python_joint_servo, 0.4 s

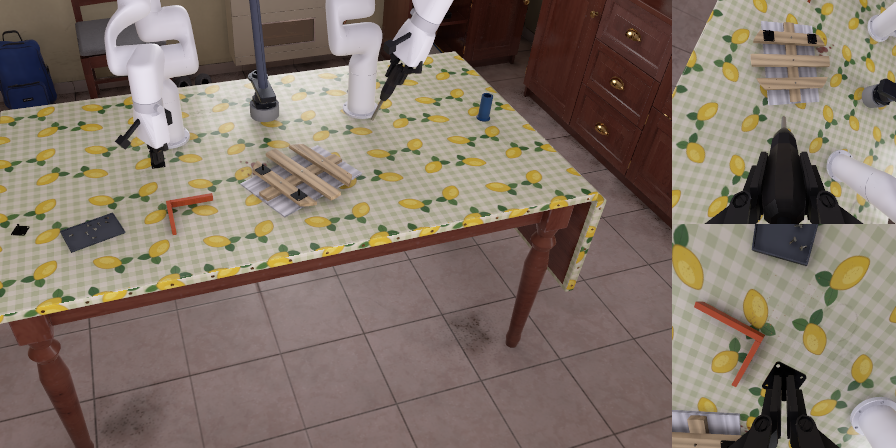R joints 3 -26 -14 155 -9 51 57, 366 -387 911, 0 -1 -100, -87 -49 0, 5. L joints 0 -22 -8 125 19 85 -78, 400 299 1079, -8 -38 -92, -92 -33 22, 31. Camera 1942 -414 1961, -72 25 -65, 31 95 3
right.servo_j([0.060, -0.461, -0.237, 2.704, -0.150, 0.889, 0.994])
right.gripper.move(0.005)
left.servo_j([0.008, -0.389, -0.148, 2.183, 0.327, 1.480, -1.362])
left.gripper.move(0.031)

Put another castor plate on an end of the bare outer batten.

right.servo_j([0.207, -0.420, -0.068, 2.629, -0.035, 0.929, 1.123])
right.gripper.move(0.000)
left.servo_j([0.008, -0.390, -0.149, 2.182, 0.327, 1.481, -1.363])
left.gripper.move(0.000)
